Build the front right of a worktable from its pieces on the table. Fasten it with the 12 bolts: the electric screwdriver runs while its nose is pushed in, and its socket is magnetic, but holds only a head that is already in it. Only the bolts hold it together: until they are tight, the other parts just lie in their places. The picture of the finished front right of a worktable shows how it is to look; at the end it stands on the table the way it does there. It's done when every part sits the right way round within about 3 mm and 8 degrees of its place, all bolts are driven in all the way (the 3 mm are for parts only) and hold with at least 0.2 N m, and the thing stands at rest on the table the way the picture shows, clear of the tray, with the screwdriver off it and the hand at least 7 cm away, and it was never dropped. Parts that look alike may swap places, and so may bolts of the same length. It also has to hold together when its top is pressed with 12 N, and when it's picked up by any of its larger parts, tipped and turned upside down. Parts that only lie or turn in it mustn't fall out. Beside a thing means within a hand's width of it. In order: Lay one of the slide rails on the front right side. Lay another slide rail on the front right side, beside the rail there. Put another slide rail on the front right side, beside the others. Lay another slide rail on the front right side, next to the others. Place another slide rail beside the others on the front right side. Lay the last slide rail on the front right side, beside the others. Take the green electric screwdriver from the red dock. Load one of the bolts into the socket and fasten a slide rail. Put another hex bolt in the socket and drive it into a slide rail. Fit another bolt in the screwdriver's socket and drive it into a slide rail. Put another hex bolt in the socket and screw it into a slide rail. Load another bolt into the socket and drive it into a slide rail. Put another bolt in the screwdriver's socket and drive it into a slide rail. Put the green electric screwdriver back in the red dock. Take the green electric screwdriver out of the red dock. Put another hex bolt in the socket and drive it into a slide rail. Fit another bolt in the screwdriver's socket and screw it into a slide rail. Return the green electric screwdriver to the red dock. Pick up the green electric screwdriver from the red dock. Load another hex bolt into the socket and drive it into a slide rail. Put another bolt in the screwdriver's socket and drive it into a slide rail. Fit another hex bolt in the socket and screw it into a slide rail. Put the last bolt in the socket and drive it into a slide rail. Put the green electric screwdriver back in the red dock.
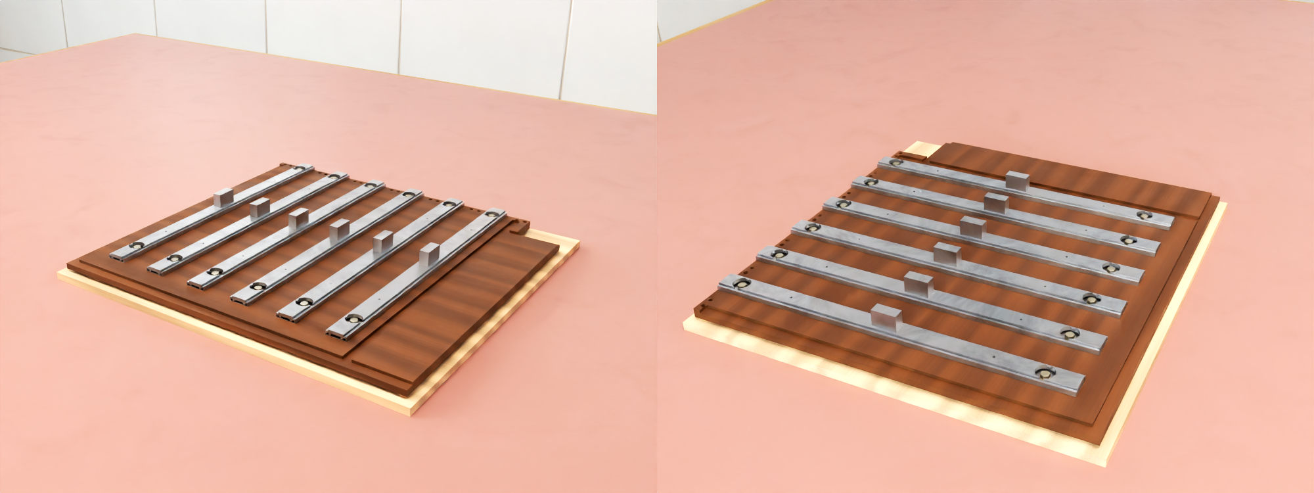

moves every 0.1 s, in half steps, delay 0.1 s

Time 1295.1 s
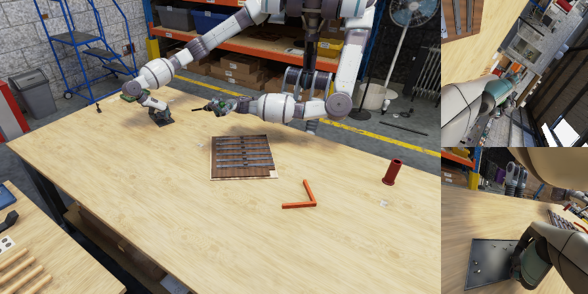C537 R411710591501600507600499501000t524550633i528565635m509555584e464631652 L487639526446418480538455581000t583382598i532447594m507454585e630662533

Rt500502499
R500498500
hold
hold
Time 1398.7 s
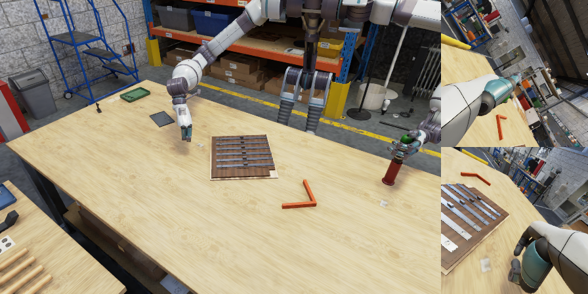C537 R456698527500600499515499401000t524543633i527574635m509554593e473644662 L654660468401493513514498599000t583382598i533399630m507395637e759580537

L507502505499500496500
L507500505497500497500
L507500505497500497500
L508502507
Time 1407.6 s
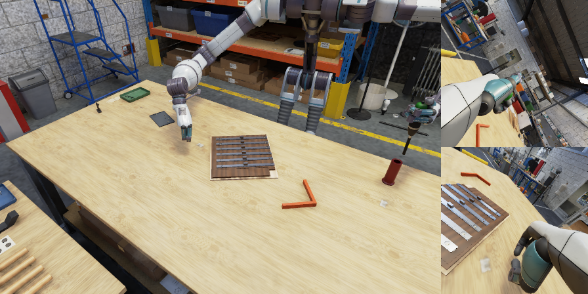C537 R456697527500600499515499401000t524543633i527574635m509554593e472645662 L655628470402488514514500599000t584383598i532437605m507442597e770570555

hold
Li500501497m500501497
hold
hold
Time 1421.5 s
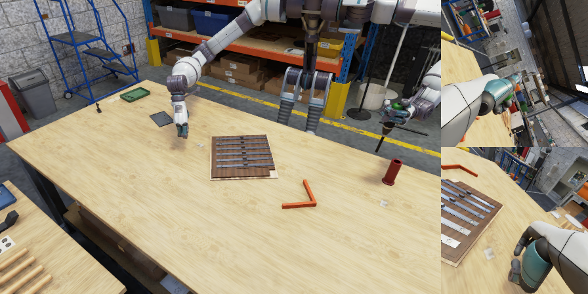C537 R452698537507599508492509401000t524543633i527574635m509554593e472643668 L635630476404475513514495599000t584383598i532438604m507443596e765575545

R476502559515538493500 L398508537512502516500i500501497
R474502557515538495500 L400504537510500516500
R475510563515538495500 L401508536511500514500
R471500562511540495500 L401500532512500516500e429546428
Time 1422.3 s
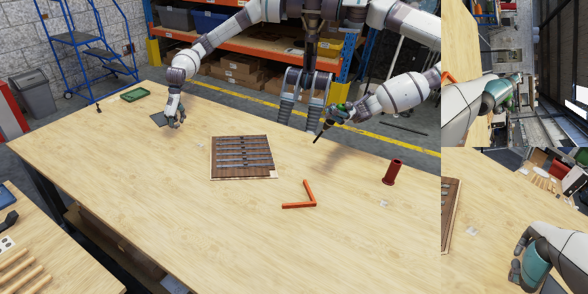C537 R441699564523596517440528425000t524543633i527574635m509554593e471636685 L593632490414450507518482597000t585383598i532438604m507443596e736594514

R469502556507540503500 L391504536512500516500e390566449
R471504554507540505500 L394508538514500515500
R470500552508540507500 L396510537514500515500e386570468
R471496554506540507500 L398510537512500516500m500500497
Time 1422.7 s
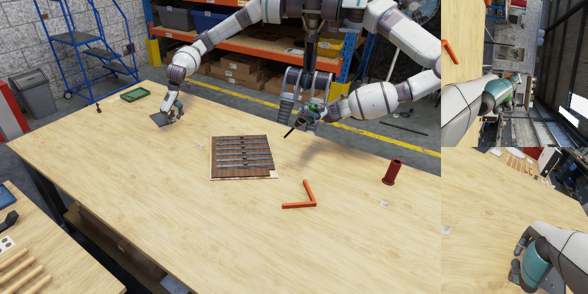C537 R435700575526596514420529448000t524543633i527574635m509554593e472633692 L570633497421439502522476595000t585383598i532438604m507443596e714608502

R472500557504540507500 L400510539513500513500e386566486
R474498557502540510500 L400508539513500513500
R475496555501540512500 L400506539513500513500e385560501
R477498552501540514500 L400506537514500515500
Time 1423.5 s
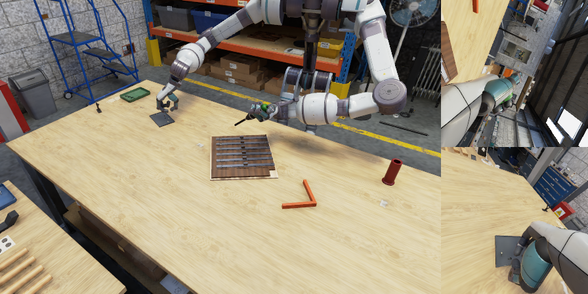C537 R423699598514599501401514504000t524543633i527574635m509554593e479633706 L527637512438423489529464589000t585383598i532438604m507443596e665635502

R473504547494534520500 L397504533515500513500e386540540
R477514544494532518500 L395506536516500515500
R480520537495528515500 L395504536514500515500e385534552
R485532526498516511500 L401506534513500513500
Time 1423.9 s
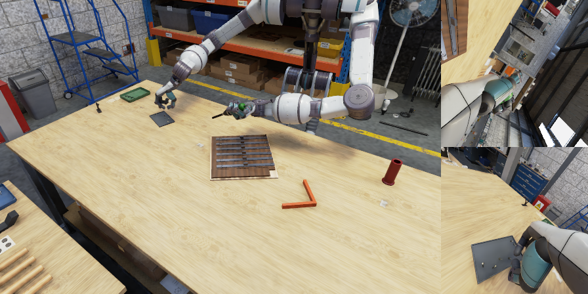C537 R417701608501600494404503528000t524543633i527574635m509554593e486637710 L506638519448417481534460585000t585383598i532438604m507443596e641644511

R492538512499506506500 L410502530513500512500i500501497e405518550
R499536504 L431502523512500508500
R502526500 L452500517509500504500
R502512500 L477500509
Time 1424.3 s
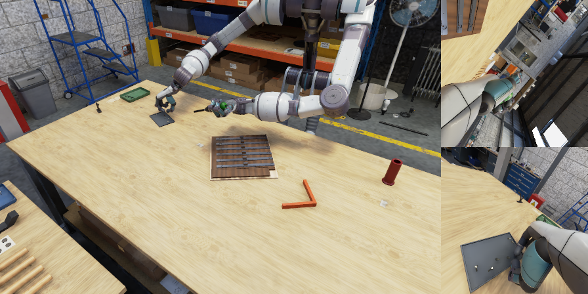C537 R415708610497600493406500533000t524543633i527574635m509554593e490641710 L489639524455414475537456582000t585383598i532438604m507443596e620649522

hold
hold
R500500500 L502498500502502500500
hold
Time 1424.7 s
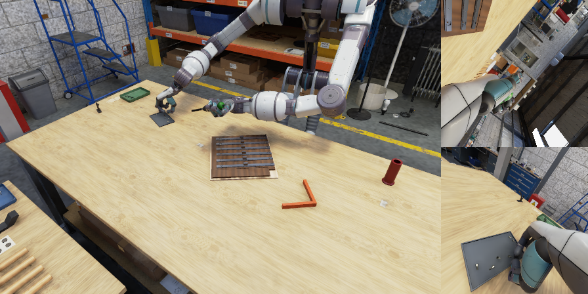C537 R415709610497600494405499533000t524543633i527574635m509554593e490642710 L487639525455415474538455581000t585383598i532438604m507443596e618649524

hold
L500498500
hold
L500498500500500502500
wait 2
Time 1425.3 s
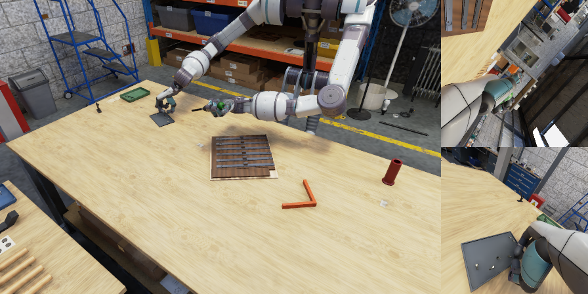C537 R415709610497600494405499533000t524543633i527574635m509554593e490642710 L487639525455414474538455581000t585383598i532438604m507443596e618649524

hold
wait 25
R497500495500504500500
R488500482500508500500
R487504478500510500500
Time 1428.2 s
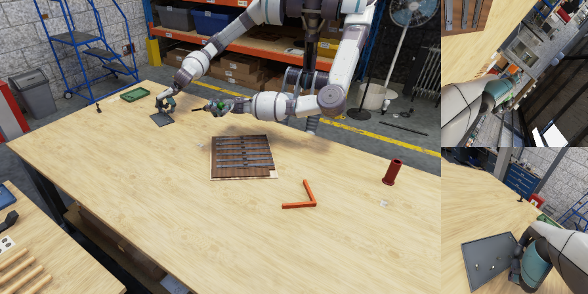C537 R415709610497600493406499534000t524543633i527574635m509554593e490643709 L487639525456414474538455581000t585383598i532438604m507443596e618649524

R493506487500512500500
R500508498500510500500t500501500i500499500e499508486
R502506500t500503499i500497499m500500498
R500502500t501505498i501495498m500499496
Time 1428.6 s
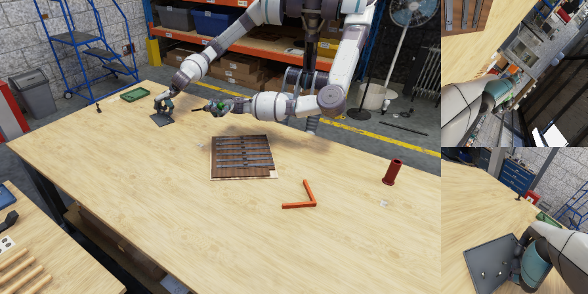C537 R413711607497600494409500541000t524543633i527574635m509554593e489646704 L487639525456414474538455581000t585383598i532438604m507443596e618649524

Rt501506498i501495498
R498500500500508500500t500499501i500501501m500501502
R496500499500520500500m500501503
R496500499500530500500
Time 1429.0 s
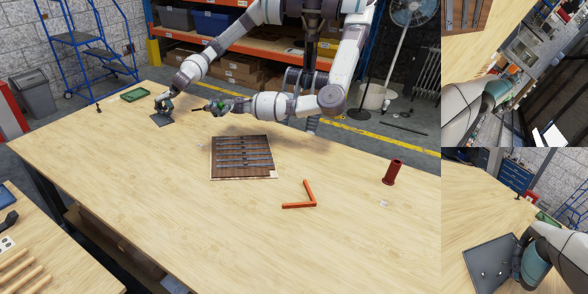C537 R413711607496600494410500543000t525548631i528569634m509553590e489647703 L487639525456414474538455581000t585383598i532438604m507443596e618649524

R496500501500534500500
R496500501502534500500
R495500503502534500500
R495500503502534500500e499520459
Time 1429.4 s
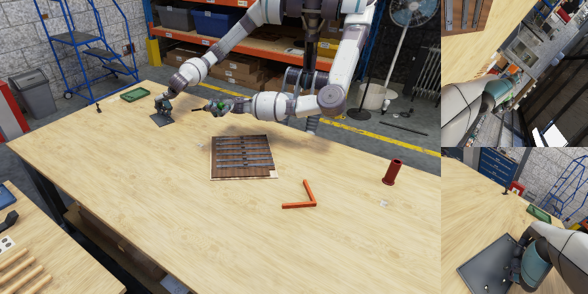C537 R412711607495600494422500563000t524545633i527572635m509554592e491653695 L487639525456414474538455581000t585383598i532438604m507443596e618649524

R497498503502532502500
R497498503500528502500
R498500502500520500500
R500502502502510500500
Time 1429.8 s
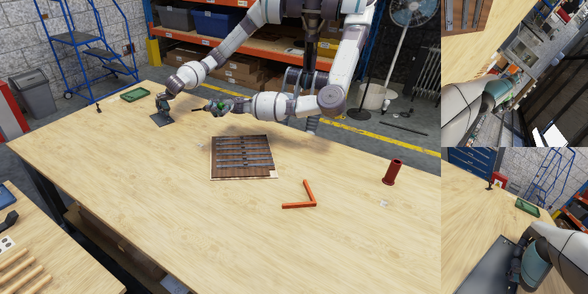C537 R411711608494600496439500579000t524545633i527572635m509554592e491657687 L487639525456414474538455581000t585383598i532438604m507443596e618650524

R498500502502504500500
R503496503500496500500t500498500i500502500
R509490504500484500500
R514490507500476500500
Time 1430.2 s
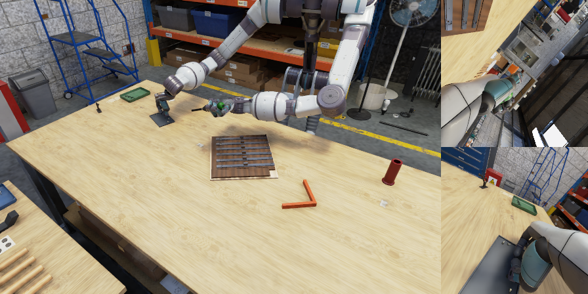C537 R411711608494600496442500582000t524545633i527572635m509554592e492658685 L487639525455414474538455581000t585383598i532438604m507443596e618650524

R516490507500474500500
R513494505500480500500
R507498503
hold
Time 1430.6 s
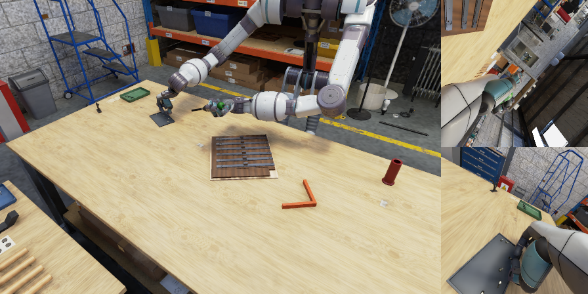C537 R414709610494600496429499571000t524543633i527574635m509554593e492655693 L487639525456414474538456581000t585383598i532438604m507443596e618650524

hold
hold
hold
hold
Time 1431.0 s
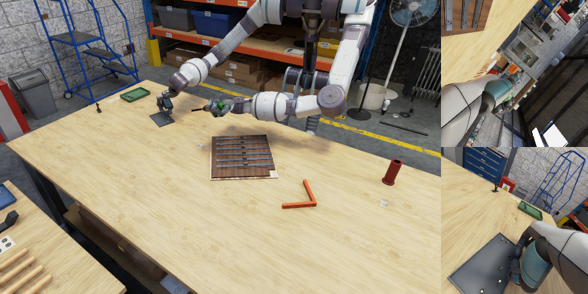C537 R414709610495600496429499570000t524543633i527574635m509554593e492655694 L487639525455414474538455581000t585383598i532438604m507443596e618650524

hold
hold
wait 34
R500500500500498500500
R496502499500494500500e493490508
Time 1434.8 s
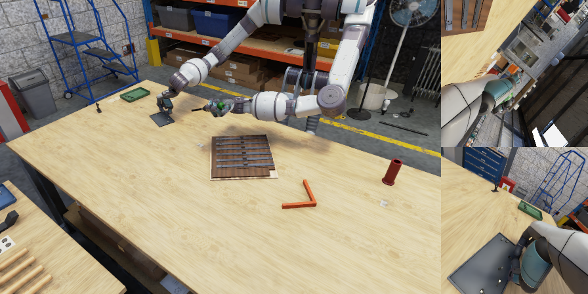C537 R414709610495600496429499570000t524543633i527574635m509554593e492655694 L487639525456414474538455581000t585383598i532438604m507443596e618650524

R493506497500490500500
R491508498500490500500
R494508499498492500500
R496508499498494500500
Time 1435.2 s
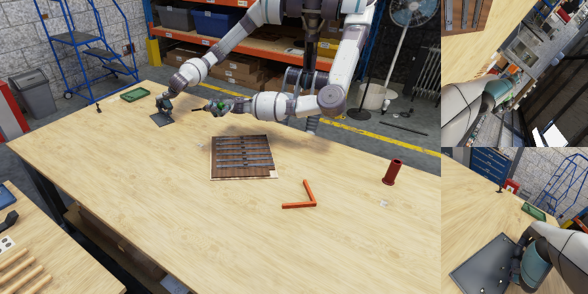C537 R412711609495600496424499565000t524543633i527574635m509554593e491653695 L487639525455414474538455581000t585383598i532438604m507443596e618650524

R498508500500496500500
R500508500
R500508500
R500510500
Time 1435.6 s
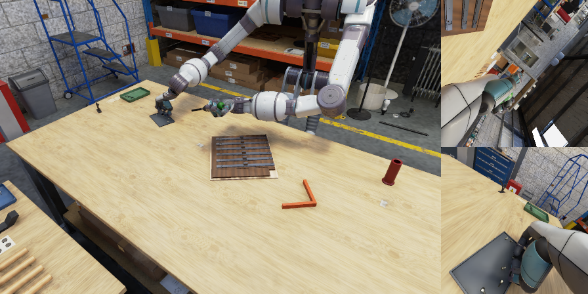C537 R412712609495600495423499564000t524543633i527574635m509554593e491653696 L487639525456414474538455581000t585383598i532438604m507443596e618650524

R500500500
Ri499500501
hold
hold
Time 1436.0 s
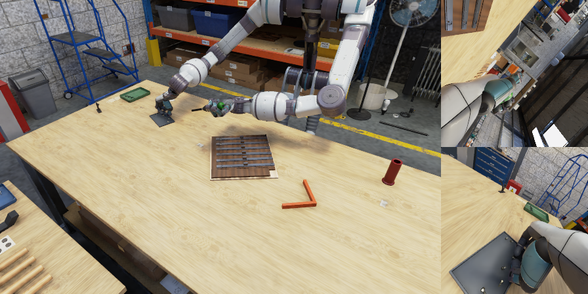C537 R412712609495600495423499564000t524543633i527573635m509554592e491653696 L487639525455414474538455581000t585383598i532438604m507443596e618650524

hold
hold
hold
hold
Ri500501500
hold
hold
hold
Ri499501501
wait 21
Rt500501500i500499501
Rt500505500i501495500
hold
Rt500504500i501495500
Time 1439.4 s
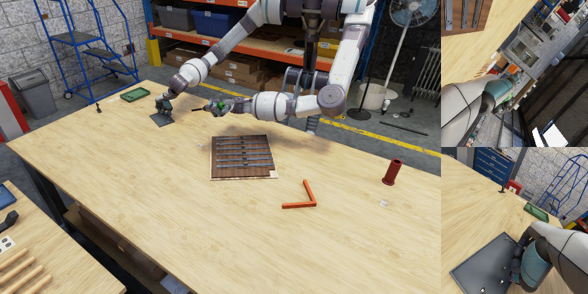C537 R412712609495600495423499564000t524546633i527571635m509554593e491653696 L487639525456414474538455581000t585383598i532438604m507444596e618650524

Rt500503500i500495500
Rt500503500
R502502500t500504500
Rt500501499
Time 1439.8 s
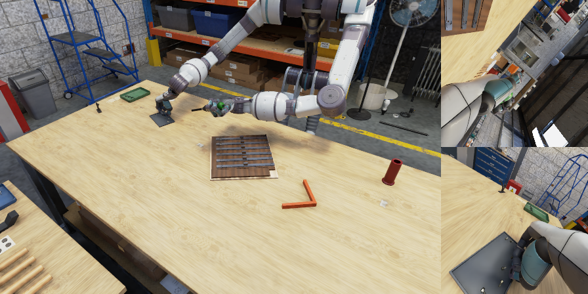C537 R412712609495600495423499564000t524549633i528566635m509554592e491653696 L487639525456414474538455581000t585383598i532438604m507443596e618650524

R500504500t500502499i500497499m500500496
R500504500
Rm500500496
Rm500500496
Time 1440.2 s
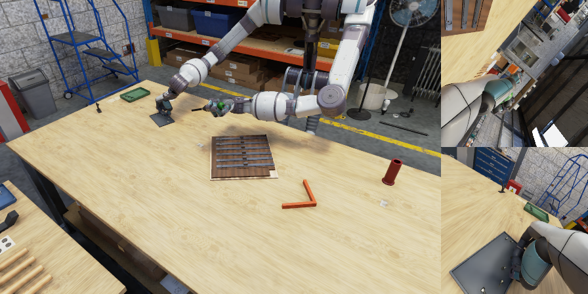C537 R412712609495600495423499564000t524549633i528565635m509554589e491653696 L487639525456414474538455581000t585383598i532438604m507444596e618650524

Rm500500496
Rm500500496
hold
hold
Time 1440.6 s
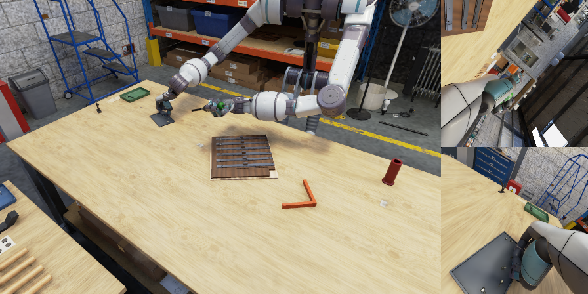C537 R412712609495600495423499564000t524549633i528565635m509554584e491653696 L487639525456414474538455581000t585383598i532438604m507443596e618650524

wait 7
Re614616430
hold
R505502503
R502494502
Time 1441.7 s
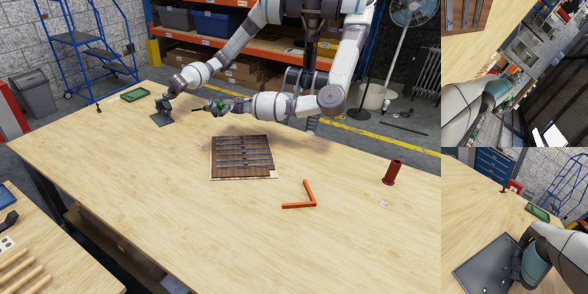C537 R412712609496600494423500563000t524549633i528565635m509554584e503665689 L487639525455414474538455581000t585383598i532438604m507444596e618650524

R498486500
R498484500
R500484500
R502490500
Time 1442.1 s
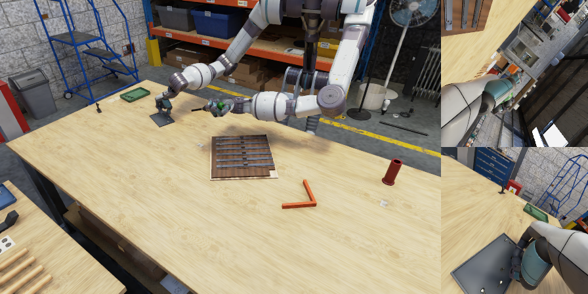C537 R412710609495600495423499563000t524549633i528565635m509554584e505667687 L487639525455414474538455581000t585383598i532438604m507444596e618650523

hold
hold
hold
hold
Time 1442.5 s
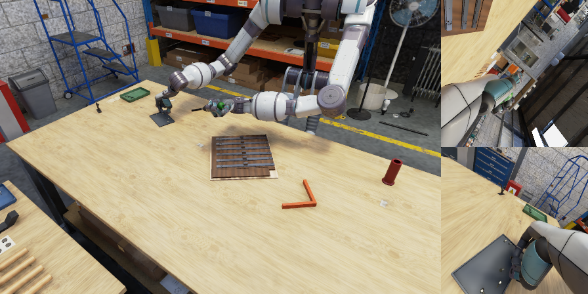C537 R412709609495600495423499564000t524549633i528565635m509554584e505667687 L487639525456414474538455581000t585383598i532438604m507444596e618650523

hold
hold
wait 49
R500492500
R500476500498498500500
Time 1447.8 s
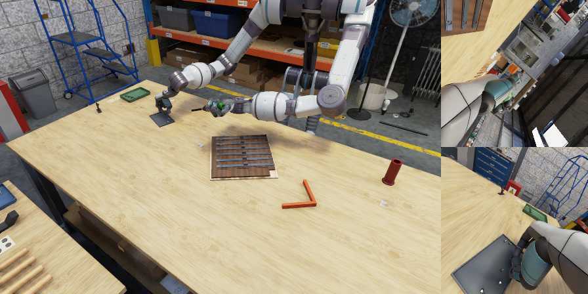C537 R412709609495600495423499564000t524549633i528565635m509554584e505667687 L487639525456414474538455581000t585383598i532438604m507444596e618650524

R502468498497492497500
R507472492494484493500
R508482490494478491500
R508488488492474490500
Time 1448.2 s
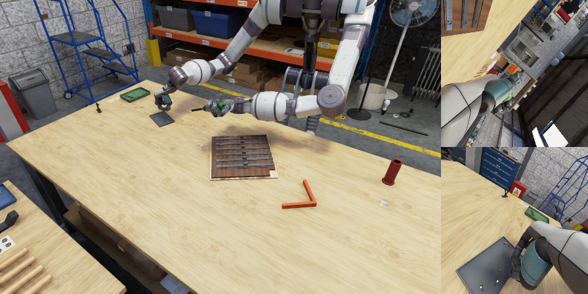C537 R413703608499600492418503557000t524549633i528565635m509554584e504666689 L487639525456414474538455581000t585383598i532438604m507444596e618650523

R508494488492474490500
R505494487492476490500e495486522
R507494486492476490500
R507494486492474490500
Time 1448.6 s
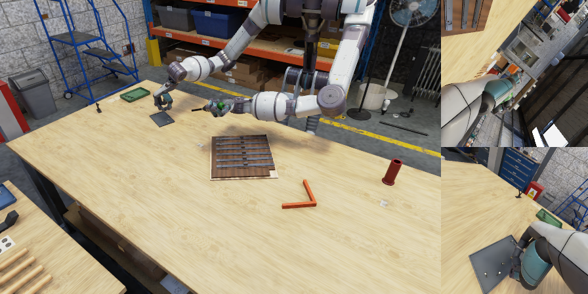C537 R415701605508599487409513540000t524549633i528565635m509554584e503663693 L487639525456414474538455581000t585383598i532438604m507444596e618650524

R508498488492474490500
R507494486492474490500
R507494486493476489500
R507496484493476489500
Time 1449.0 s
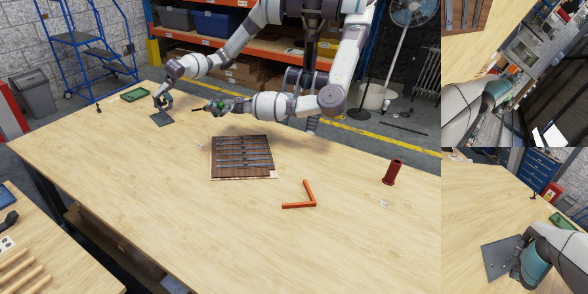C537 R417701601518597485405521521000t524549633i528565635m509554584e501661696 L487639525455414474538455581000t585383598i532438604m507444596e618649524

R507498484493474487500
R507496484495474487500
R507494486495476489500
R507494484495476489500
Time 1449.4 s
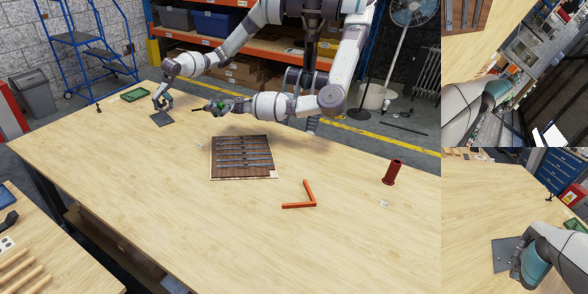C537 R419700598530594486405530502000t524549633i528565635m509554584e498658696 L487639525456414474538455581000t585383598i532438604m507444596e618649524

R507496484497476486500
R507494484497474486500
R507494484497474486500
R507496484499476488500
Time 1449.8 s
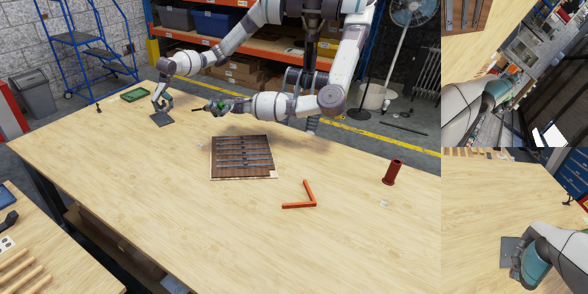C537 R421699595541591491409539484000t524549633i528565635m509554584e494655695 L487639525456414474538455581000t585383598i532438604m507444596e618649524

R509496484499476488500
R508496482501474487500
R508496482501474487500
R508496482501476487500
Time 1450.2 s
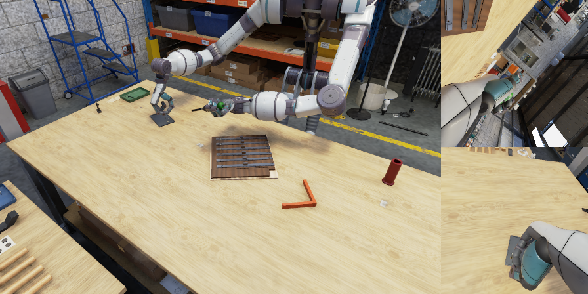C537 R423698591550587500418547467000t524549633i528565635m509554584e488652691 L487639525456414474538455581000t585383598i532438604m507444596e618649524

R508498482501476487500
R508498482503476487500
R508498482503476487500
R508498482504474489500
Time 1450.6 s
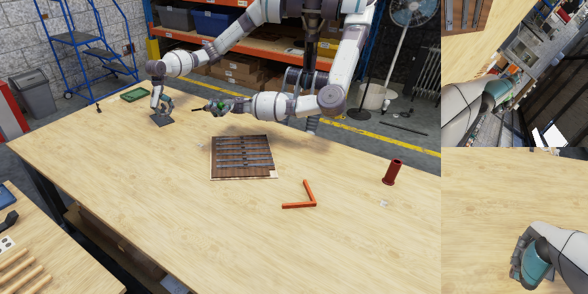C537 R425697588557582512430555454000t524549633i528565635m509554584e483649685 L487639525456414474538455581000t585383598i532439604m507444596e618649524

R508496482504474489500
R510494481506476489500
R510494481506476489500
R510494481506476489500
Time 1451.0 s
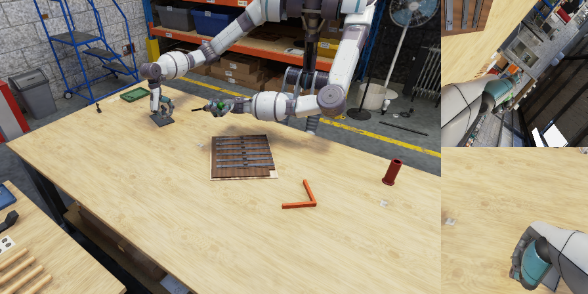C537 R428696584560576525445562445000t524549633i528565635m509554584e477646677 L487639525456414474538455581000t585383598i532439604m507444596e618649524

R508496482506476489500
R509498484504480491500
R506498489503488493500
R503498497502494498500
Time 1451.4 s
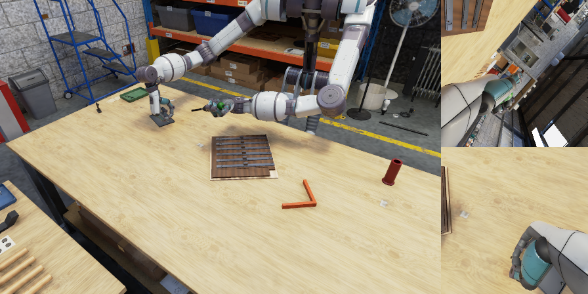C537 R430696581560570538459568439000t524549633i528565635m509554584e474645669 L487639525456414474538455581000t585383598i532439604m507444596e618649524

hold
hold
hold
hold
hold
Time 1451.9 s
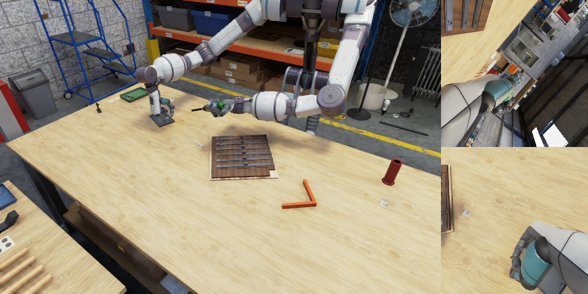C537 R430695581560570539460568439000t524549633i528565635m509554584e473644667 L487639525456414474538455581000t585383598i532439604m507444596e618649524

hold
R500500500
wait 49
R504498499497502503500
R509494494493504506500
R516490490488508509500
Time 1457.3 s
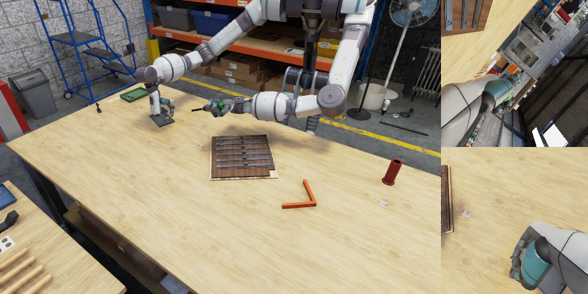C537 R430695581560571538459567438000t524549633i528565635m509554584e474645668 L487639525455414474538455581000t585383598i532439604m507444596e618649524

R522486487484510512500
R525484484481512515500
R527482484479512517500
R527482484479514517500
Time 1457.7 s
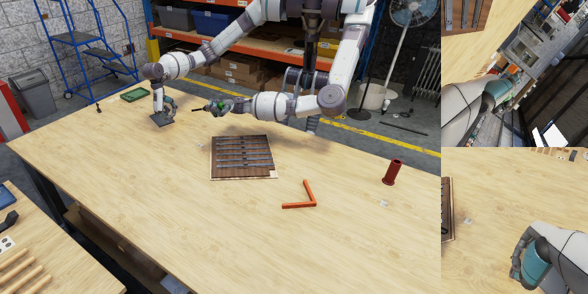C537 R434693578555579526450556435000t524549633i528565635m509554584e478648675 L487639525455414474538455581000t585383598i532439604m507444596e618649524

R527484482479514515500
R528484479481512515500
R531484481481512516500
R529482481479512517500
